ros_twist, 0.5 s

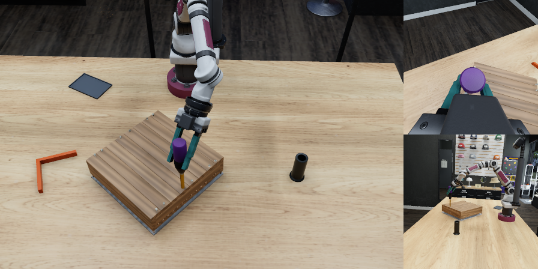R 575 20 233, 54 -31 -78, -50 -87 0, 36. Camera 1241 123 1080, -67 -4 -74, -5 100 -1

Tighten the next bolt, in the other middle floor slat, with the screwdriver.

twist: {linear: {x: 0.000, y: 0.000, z: -0.004}, angular: {x: 0.00, y: 0.00, z: 0.00}}
gripper: {position: 0.001}
